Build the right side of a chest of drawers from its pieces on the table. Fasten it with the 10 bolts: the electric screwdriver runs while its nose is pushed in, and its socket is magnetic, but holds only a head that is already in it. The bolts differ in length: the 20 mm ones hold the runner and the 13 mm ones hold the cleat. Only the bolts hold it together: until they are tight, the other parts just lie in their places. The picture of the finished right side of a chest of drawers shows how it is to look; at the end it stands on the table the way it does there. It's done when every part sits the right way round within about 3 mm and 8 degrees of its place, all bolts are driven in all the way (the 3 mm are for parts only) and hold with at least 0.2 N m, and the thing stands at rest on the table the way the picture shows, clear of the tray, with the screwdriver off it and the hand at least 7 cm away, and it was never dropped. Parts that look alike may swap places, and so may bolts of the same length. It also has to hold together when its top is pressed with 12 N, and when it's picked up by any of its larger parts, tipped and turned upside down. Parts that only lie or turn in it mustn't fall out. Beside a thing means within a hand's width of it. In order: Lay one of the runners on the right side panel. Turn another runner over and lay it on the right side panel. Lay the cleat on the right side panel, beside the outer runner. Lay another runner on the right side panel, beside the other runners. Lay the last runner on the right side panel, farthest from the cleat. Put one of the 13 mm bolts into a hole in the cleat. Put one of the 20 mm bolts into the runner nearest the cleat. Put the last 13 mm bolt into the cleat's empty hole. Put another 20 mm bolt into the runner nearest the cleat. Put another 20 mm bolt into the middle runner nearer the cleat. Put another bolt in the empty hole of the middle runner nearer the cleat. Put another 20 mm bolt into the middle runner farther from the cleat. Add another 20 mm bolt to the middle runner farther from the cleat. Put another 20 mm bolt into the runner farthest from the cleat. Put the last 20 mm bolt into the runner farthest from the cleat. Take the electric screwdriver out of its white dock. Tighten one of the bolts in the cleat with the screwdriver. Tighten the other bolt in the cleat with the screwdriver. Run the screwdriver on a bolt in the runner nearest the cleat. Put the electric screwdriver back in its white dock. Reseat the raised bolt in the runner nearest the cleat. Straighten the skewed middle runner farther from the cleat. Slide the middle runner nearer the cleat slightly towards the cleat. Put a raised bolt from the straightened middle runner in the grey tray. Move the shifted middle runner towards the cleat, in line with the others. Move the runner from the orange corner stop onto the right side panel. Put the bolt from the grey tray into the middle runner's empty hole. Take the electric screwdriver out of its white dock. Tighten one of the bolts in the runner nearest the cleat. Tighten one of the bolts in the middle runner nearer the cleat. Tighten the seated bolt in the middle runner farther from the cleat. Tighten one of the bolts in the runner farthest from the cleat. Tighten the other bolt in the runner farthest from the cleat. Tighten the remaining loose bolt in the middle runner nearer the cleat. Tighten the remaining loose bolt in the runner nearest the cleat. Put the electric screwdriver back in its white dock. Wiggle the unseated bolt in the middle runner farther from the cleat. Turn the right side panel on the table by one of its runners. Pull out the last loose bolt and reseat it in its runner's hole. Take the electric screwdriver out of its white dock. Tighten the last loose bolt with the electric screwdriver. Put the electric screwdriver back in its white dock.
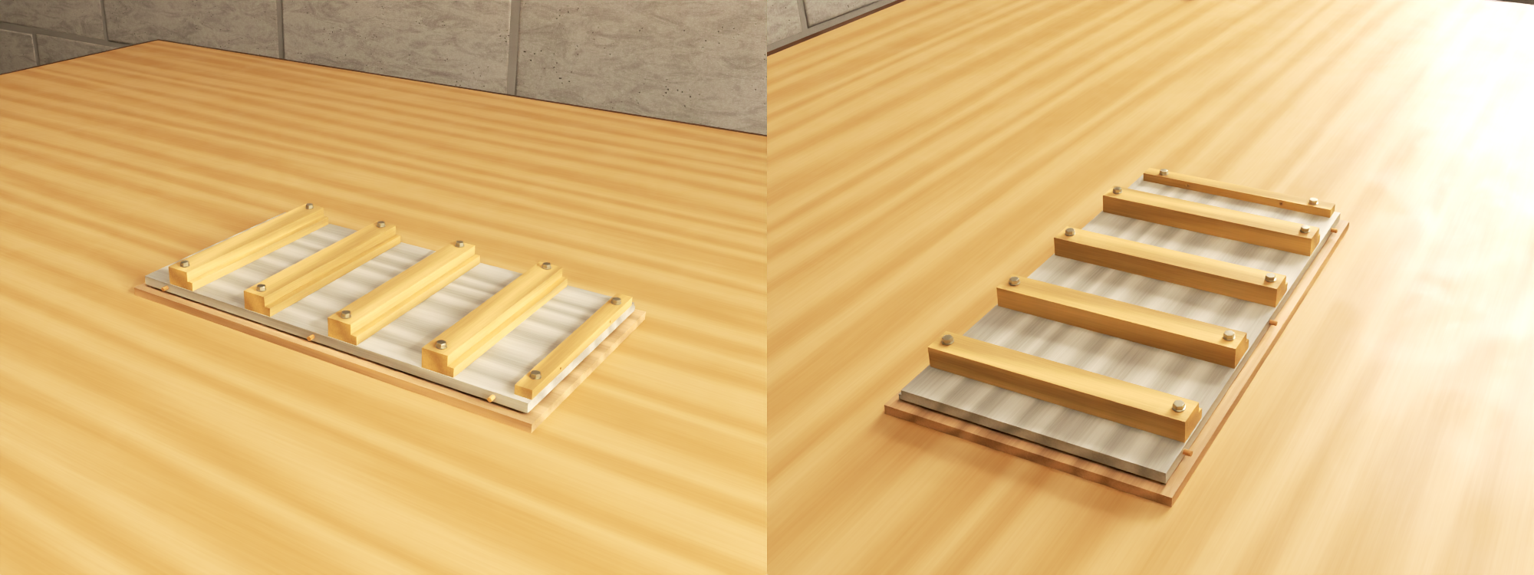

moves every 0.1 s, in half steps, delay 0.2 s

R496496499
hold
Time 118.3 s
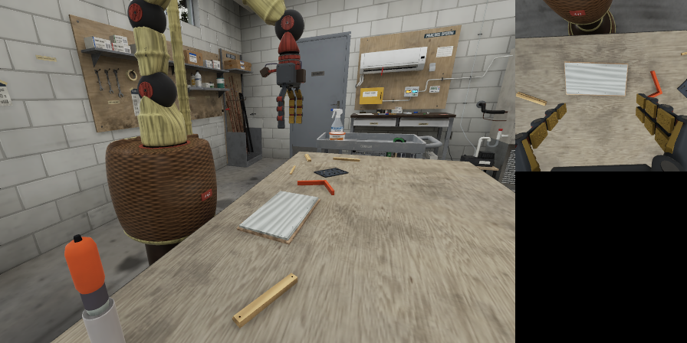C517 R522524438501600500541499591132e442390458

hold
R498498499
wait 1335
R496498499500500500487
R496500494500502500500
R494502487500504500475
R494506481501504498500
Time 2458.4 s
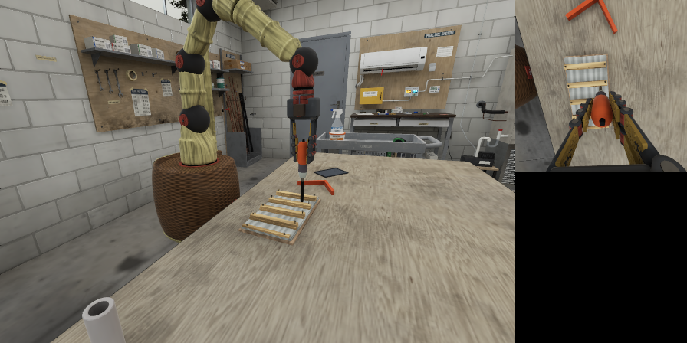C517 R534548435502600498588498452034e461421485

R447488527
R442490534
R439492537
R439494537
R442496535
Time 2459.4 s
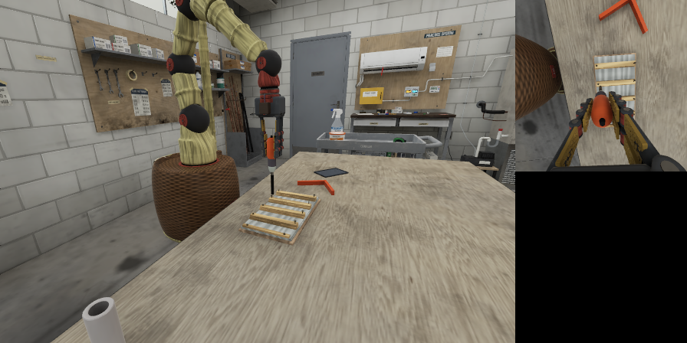C517 R508546449502600498588497452034e440415499

R496496500
hold
hold
hold
hold
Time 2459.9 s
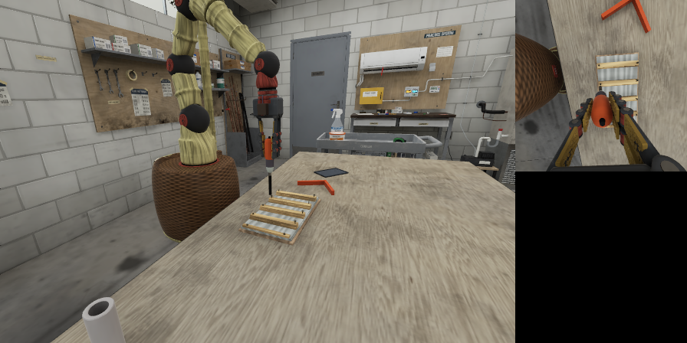C517 R507547450502600498588498452034e439415500

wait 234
R499496502
R500496504
R502498505
R503498508
R502500507
R500500504
hold
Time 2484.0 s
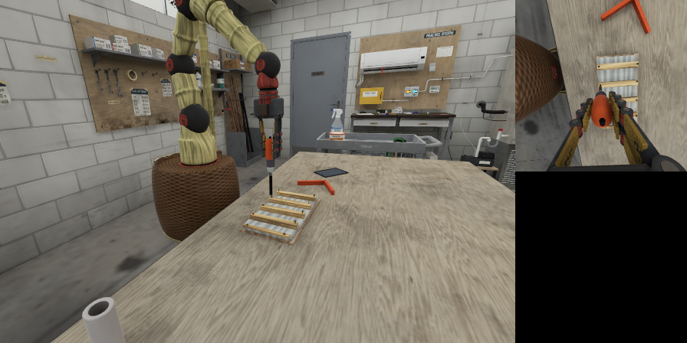C517 R508547451502600498588498452034e439415500

R498498499
hold
hold
hold
hold
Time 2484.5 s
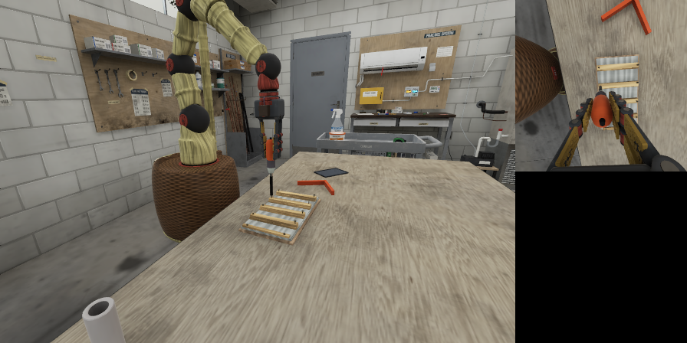C517 R508548451502600498588498452034e439416499

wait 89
R497496501
hold
hold
R497498501
hold
R498498499
R498498499
hold
hold
hold
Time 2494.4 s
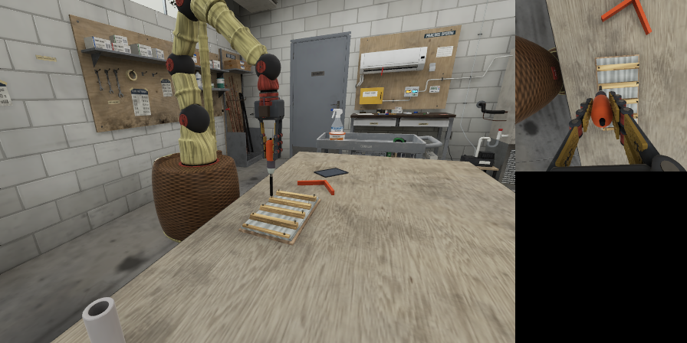C517 R508549451502600498588498452034e440416499

hold
hold
hold
hold
hold
hold
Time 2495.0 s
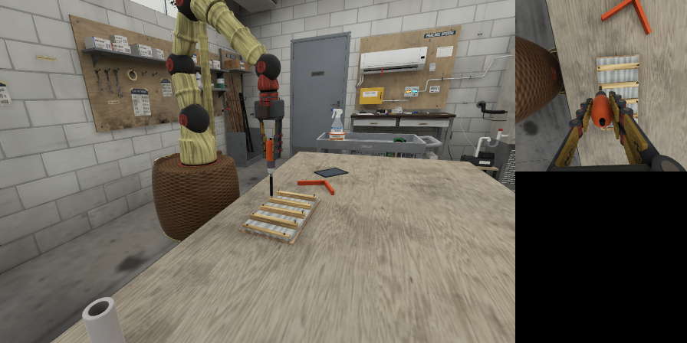C517 R508549451502600498588498452034e440416499

hold
hold
hold
hold
hold
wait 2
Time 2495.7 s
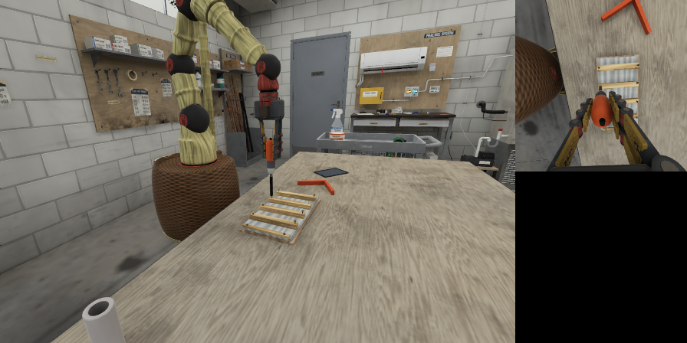C517 R508549451502600498588498452034e440416499

hold
hold
hold
hold
hold
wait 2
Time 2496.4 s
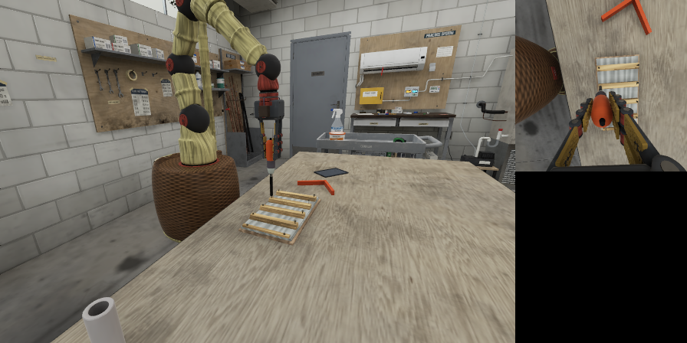C517 R508549451502600498588498452034e440416499

hold
hold
hold
hold
hold
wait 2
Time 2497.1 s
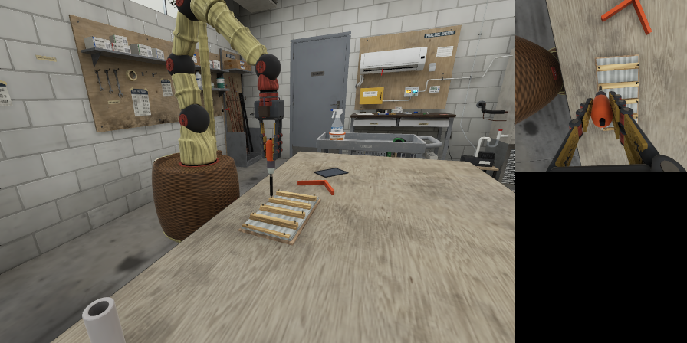C517 R508549451502600498588498452034e440416499

hold
hold
hold
hold
hold
hold
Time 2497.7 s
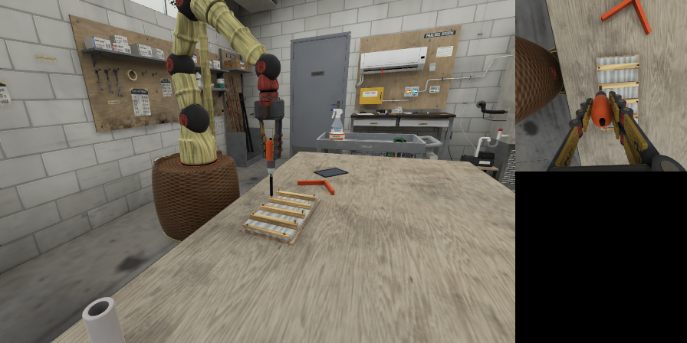C517 R508549451502600498588498452034e440416499

hold
hold
hold
hold
hold
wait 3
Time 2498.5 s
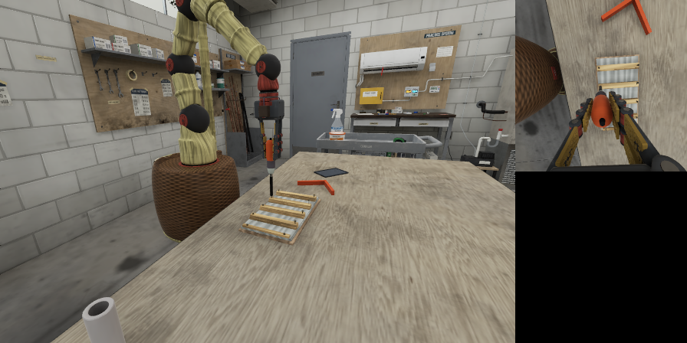C517 R508549451502600498588498452034e440416499

hold
hold
hold
hold
hold
hold
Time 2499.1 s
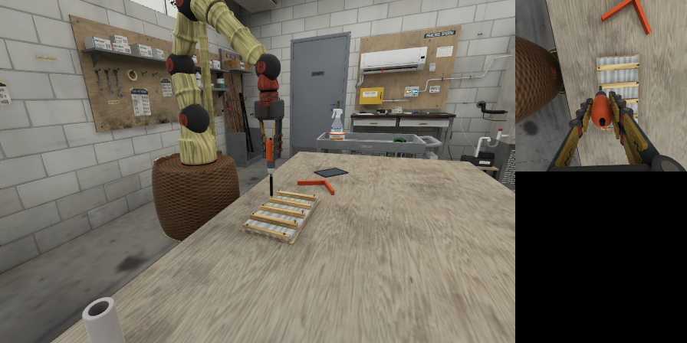C517 R508549451502600498588498452034e440416499

hold
hold
hold
hold
hold
hold
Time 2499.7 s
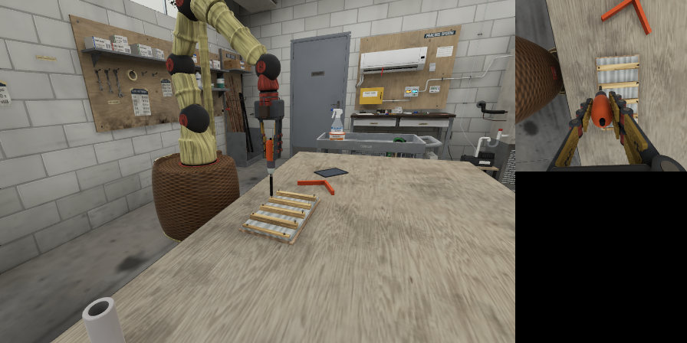C517 R508549451502600498588498452034e440416499

hold
hold
hold
hold
hold
hold
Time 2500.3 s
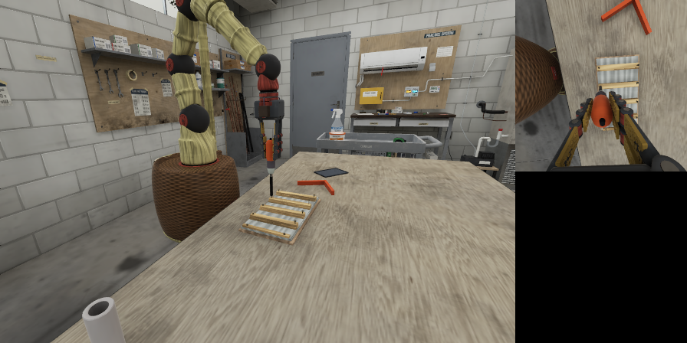C517 R508549451502600498588498452034e440416499

hold
hold
hold
hold
hold
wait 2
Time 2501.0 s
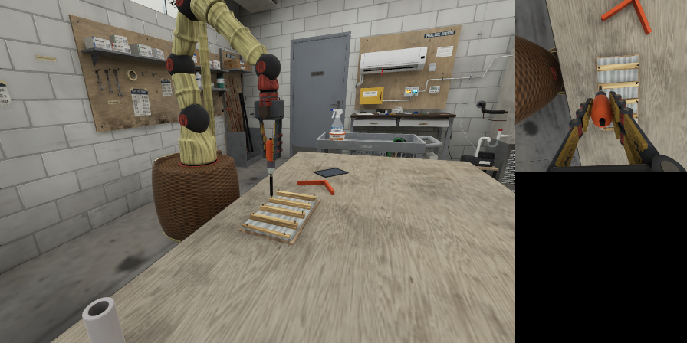C517 R508549451502600498588498452034e440416499

hold
hold
hold
hold
hold
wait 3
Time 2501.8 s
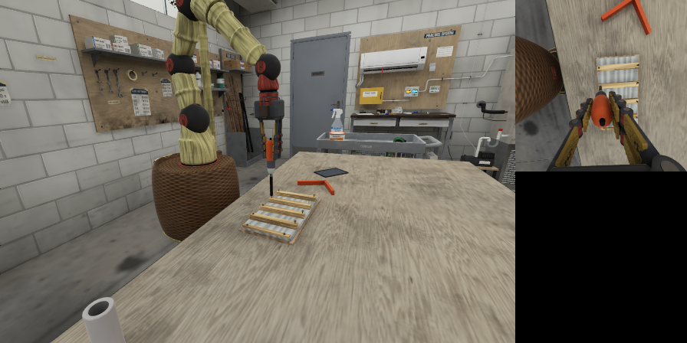C517 R508549451502600498588498452034e440416499

hold
hold
hold
hold
hold
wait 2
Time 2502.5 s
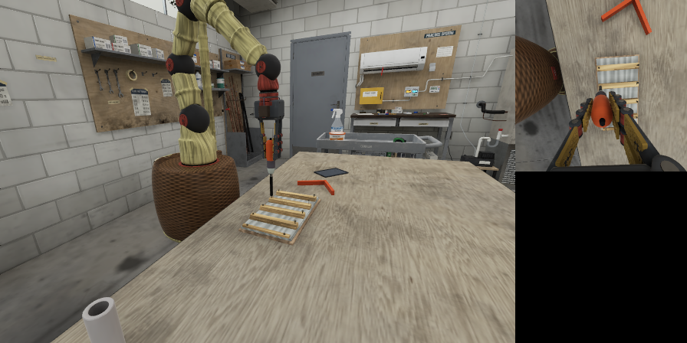C517 R508549451502600498588498452034e440416499

hold
hold
hold
hold
hold
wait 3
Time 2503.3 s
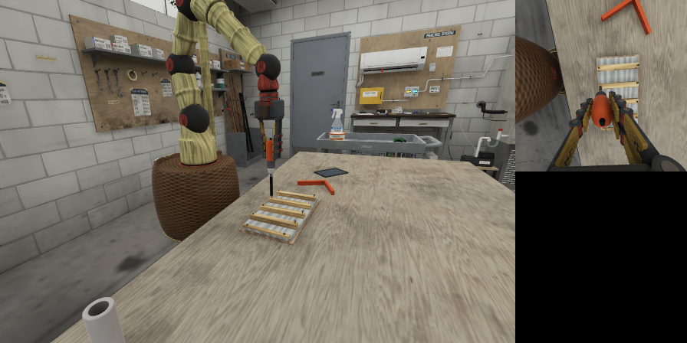C517 R508549451502600498588498452034e440416499

hold
hold
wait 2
R497500501
hold
hold
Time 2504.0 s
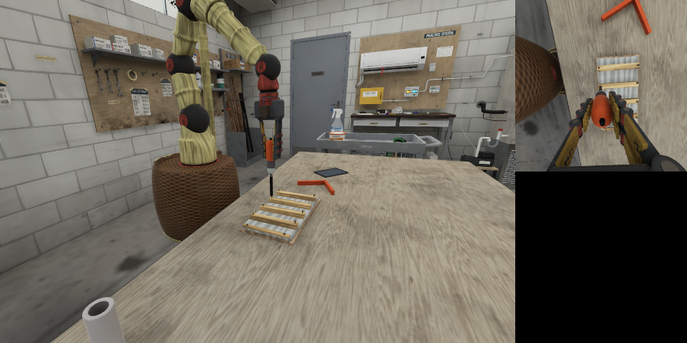C517 R508549451502600498588498452034e440416499

R496502499
hold
R496502500
R497502501
R497504501
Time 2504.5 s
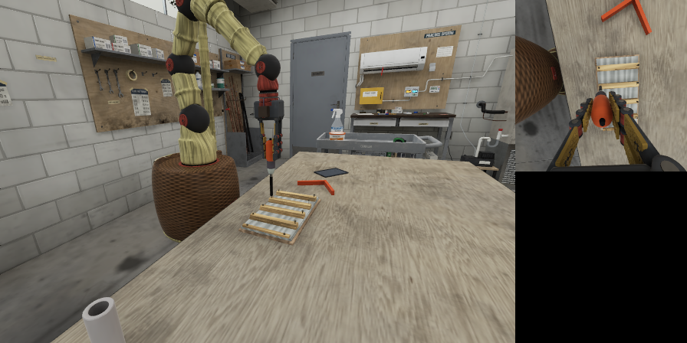C517 R508549451502600499588498452034e440416499

hold
R496504500
hold
R496502500
hold
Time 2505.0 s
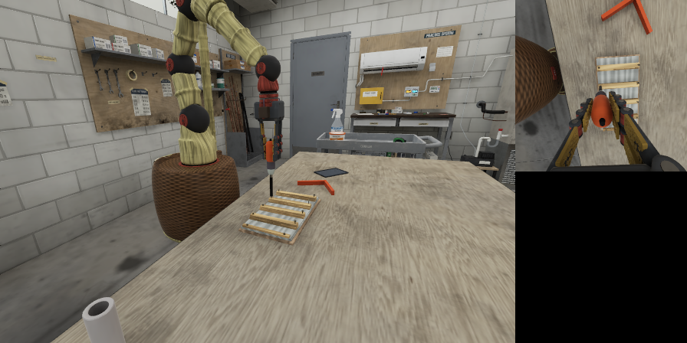C517 R508549451502600498588498452034e440416499

hold
R497502501
hold
R496504500
hold
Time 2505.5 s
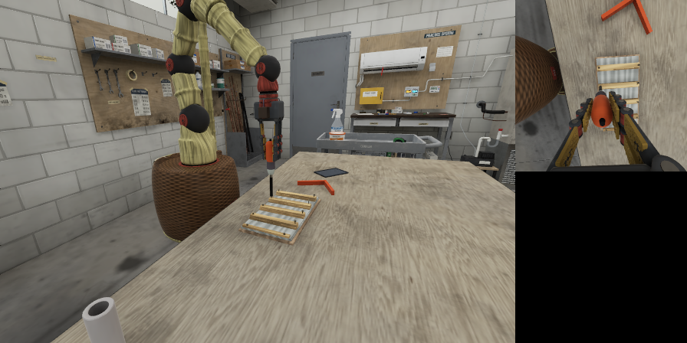C517 R508550451502600498588498452034e440416499

hold
hold
hold
hold
hold
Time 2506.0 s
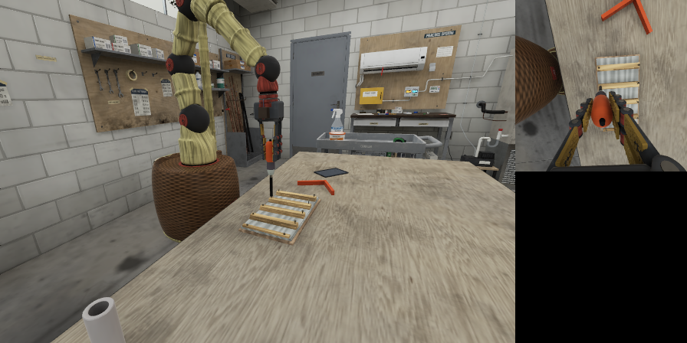C517 R508550451502600498588497452034e440416499

hold
hold
hold
hold
hold
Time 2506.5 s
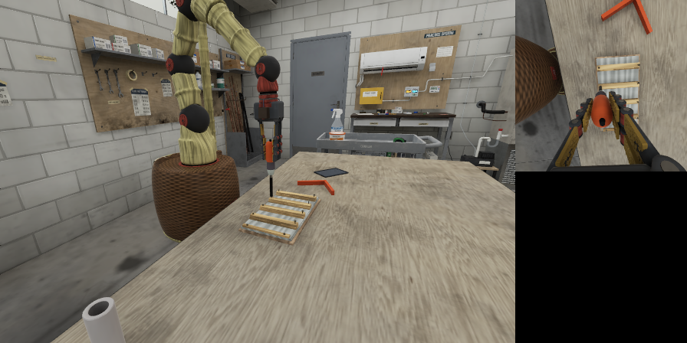C517 R508550451502600498588497452034e440416499

hold
hold
hold
hold
hold
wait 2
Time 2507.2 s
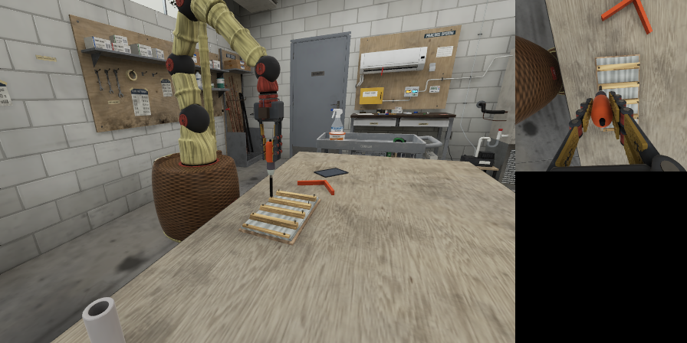C517 R508550451502600498588497452034e440416499

hold
hold
hold
hold
hold
hold
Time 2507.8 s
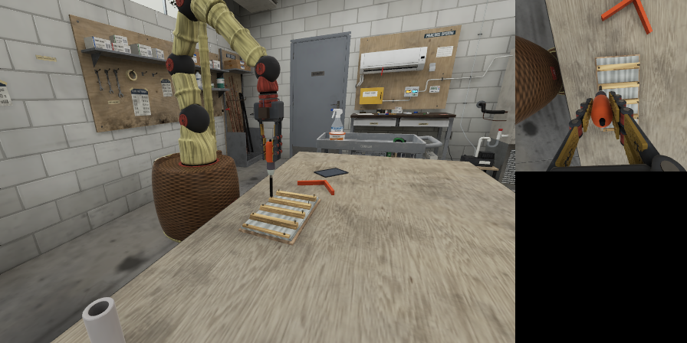C517 R508550451502600498588497452034e440416499

hold
hold
hold
hold
hold
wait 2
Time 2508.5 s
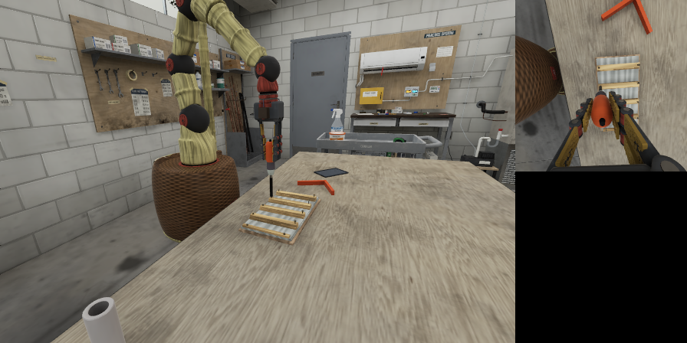C517 R508550451502600498588497452034e440416499

hold
hold
hold
hold
hold
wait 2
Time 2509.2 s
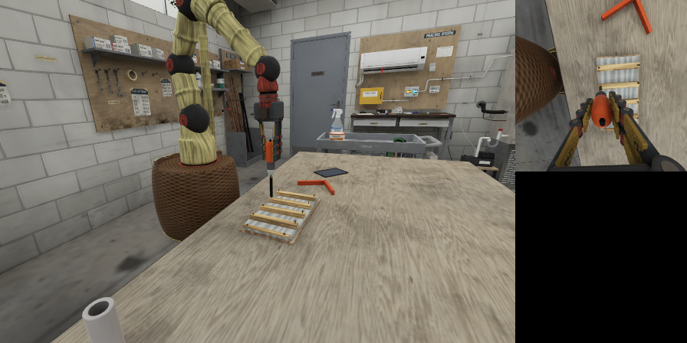C517 R508550451502600498588497452034e440416499

hold
hold
hold
hold
hold
hold
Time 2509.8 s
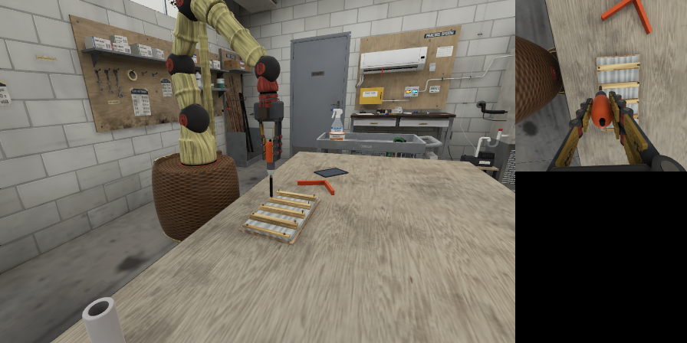C517 R508550451502600498588497452034e440416499

hold
hold
hold
hold
hold
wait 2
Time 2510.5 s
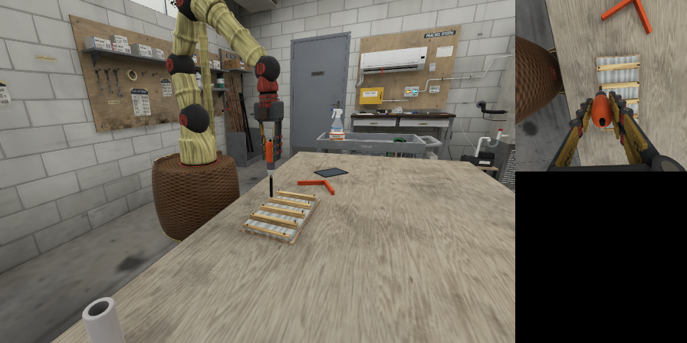C517 R508550451502600498588497452034e440416499

hold
hold
hold
hold
hold
hold
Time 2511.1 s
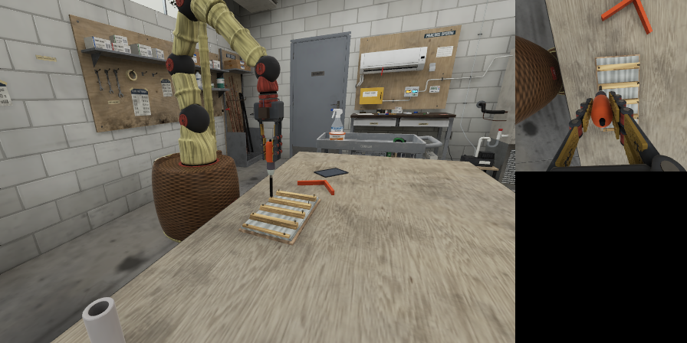C517 R508550451502600498588497452034e440416499

hold
hold
hold
hold
hold
hold
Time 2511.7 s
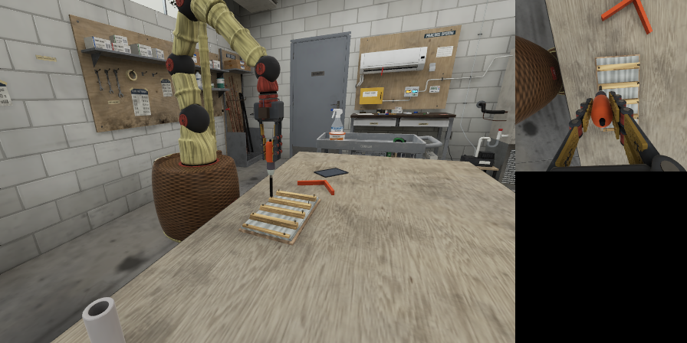C517 R508550451502600498588497452034e440416499

hold
hold
hold
hold
hold
hold
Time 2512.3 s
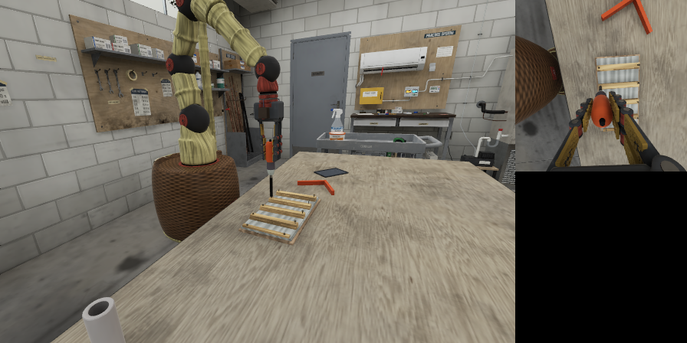C517 R508550451502600498588497452034e440416499

hold
hold
hold
hold
hold
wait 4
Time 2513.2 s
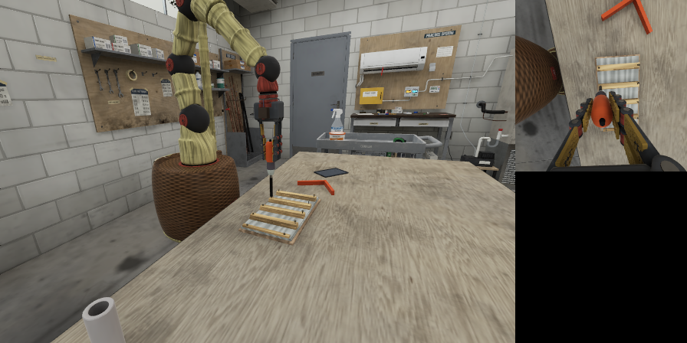C517 R508550451502600498588497452034e440416499

hold
hold
hold
hold
hold
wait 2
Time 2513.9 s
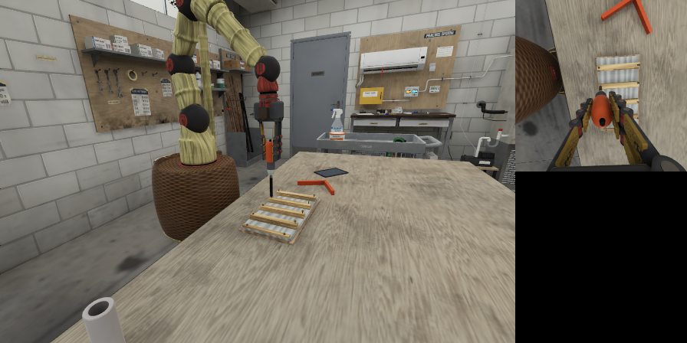C517 R508550451502600498588497452034e440416499

hold
hold
hold
hold
hold
hold
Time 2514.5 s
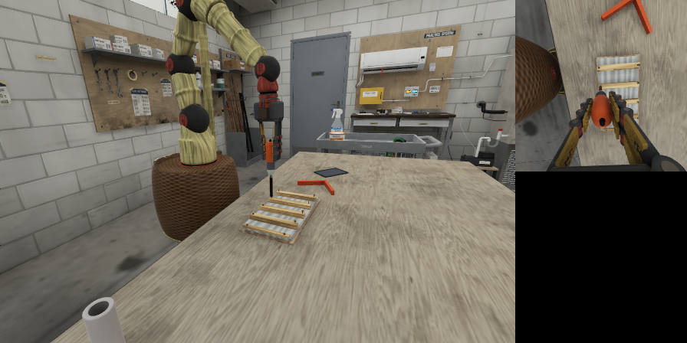C517 R508550451502600498588497452034e440416499

hold
hold
hold
R497502501
hold
R497504501
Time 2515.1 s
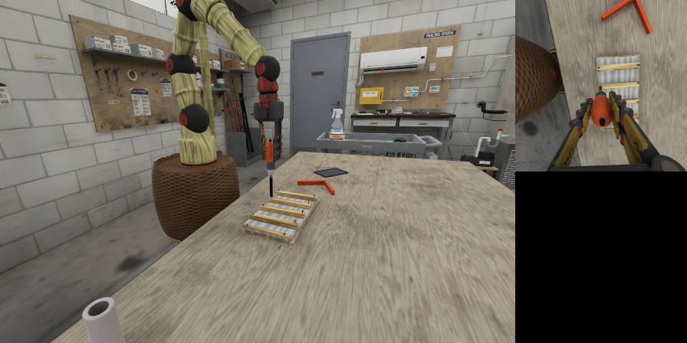C517 R508550451502600498588497452034e440416499

hold
hold
hold
R496504500
hold
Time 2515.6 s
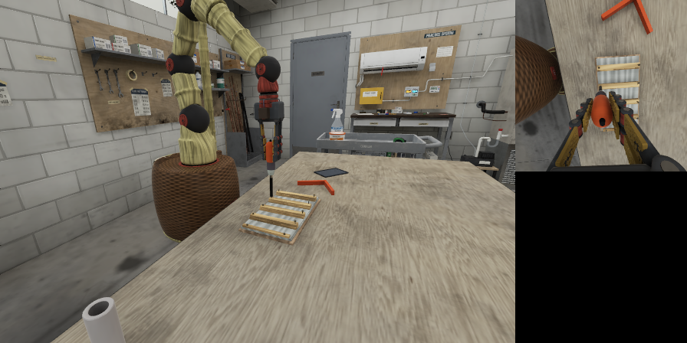C517 R508550451502600498588498452034e440416499

hold
R497504501
hold
R496504500
hold
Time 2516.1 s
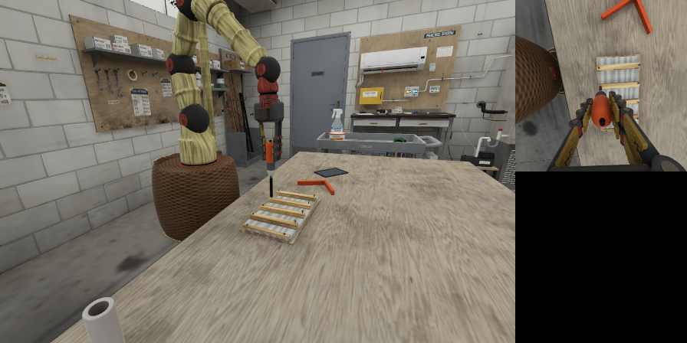C517 R508551451502600498588498452034e440416499

hold
hold
hold
hold
R497504501
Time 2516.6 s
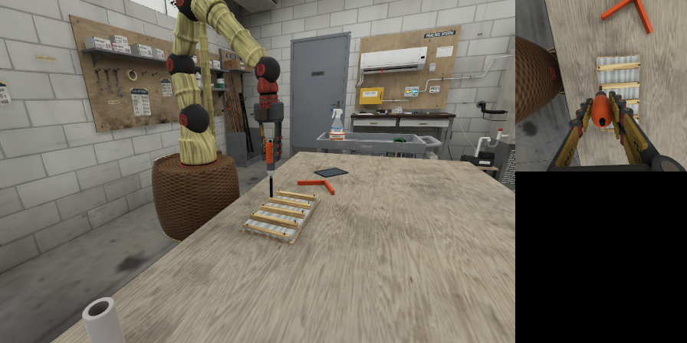C517 R508551451502600498588497452034e440416499

hold
hold
R496504500
hold
hold
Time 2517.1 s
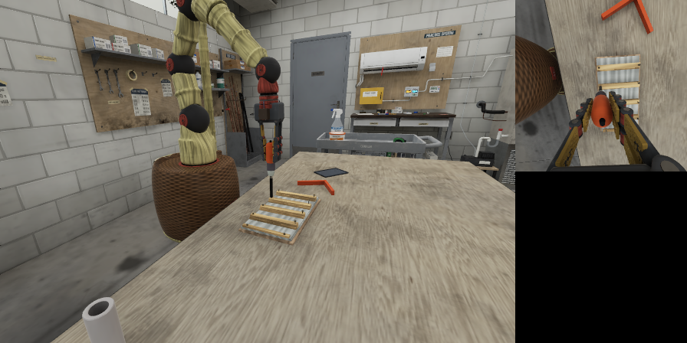C517 R508551451502600498588498452034e441416498

hold
hold
R496504500
hold
R496504500
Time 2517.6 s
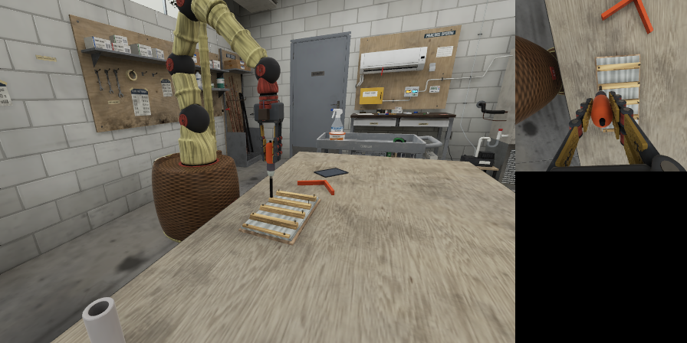C517 R508551451502600498588497452034e441416498

hold
R497506501
hold
hold
hold
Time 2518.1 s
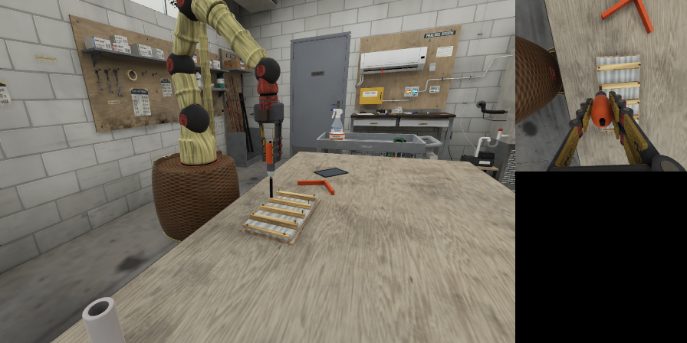C517 R508551451502600498588498452034e441416498

hold
hold
hold
hold
R495506502
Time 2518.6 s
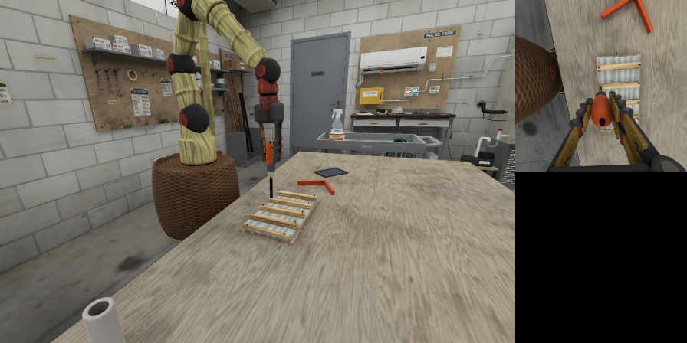C517 R508551451502600498588498452034e441416498

hold
hold
R497504501
hold
R497506501
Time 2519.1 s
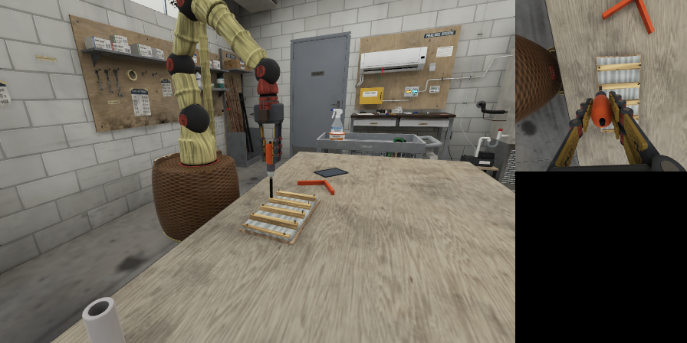C517 R508552451502600498588497453034e441416498

hold
hold
hold
hold
hold
hold
